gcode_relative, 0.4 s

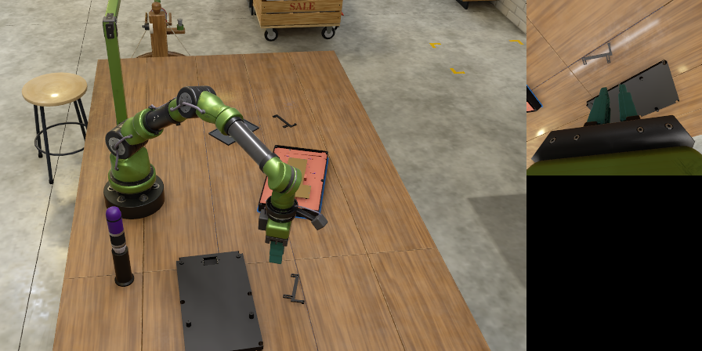R 343 -414 914, -3 1 -100, -31 -95 0, 20. Camera 143 -1389 1902, 13 78 -61, 99 -14 3

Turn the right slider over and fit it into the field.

G91 G1 X44.3 Y-11.1 Z-67.3 A-0.2 B-1.1 C-0.2 S19.7
